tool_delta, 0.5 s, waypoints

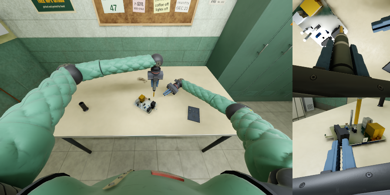R 171 651 630, -80 17 -58, -60 -26 76, 6. L 66 518 601, 0 100 0, 100 0 1, 30. Base. Head -1 47. Camera 734, 0 74 67, 100 0 0

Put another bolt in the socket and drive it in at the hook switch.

R505436489519474425501 L466423528500500500471 B500500500
